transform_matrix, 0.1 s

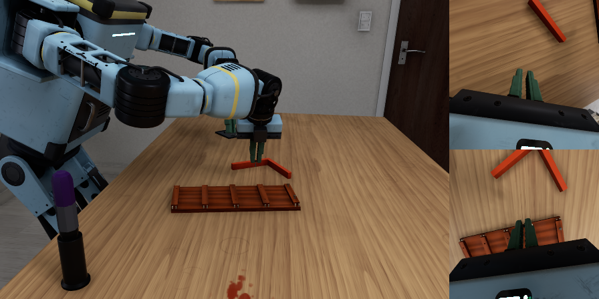R 551 -123 86, -5 28 -96, 99 16 0, 6. L 454 145 83, 11 -33 -94, -54 -81 22, 9. Base. Camera 581 -1079 431, -11 94 -32, 99 12 1
right matrix: -0.157 0.986 -0.047 0.551 0.947 0.164 0.276 -0.123 0.280 -0.002 -0.960 0.086; gripper: 0.006
left matrix: 0.835 -0.538 0.113 0.454 -0.479 -0.813 -0.331 0.145 0.270 0.222 -0.937 0.083; gripper: 0.009
base: 0.000 0.000 0.000

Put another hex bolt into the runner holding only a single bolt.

right matrix: -0.160 0.986 -0.033 0.565 0.964 0.164 0.208 -0.153 0.211 0.001 -0.978 0.075; gripper: 0.000
left matrix: 0.960 -0.257 0.114 0.446 -0.230 -0.950 -0.209 0.175 0.162 0.175 -0.971 0.079; gripper: 0.010
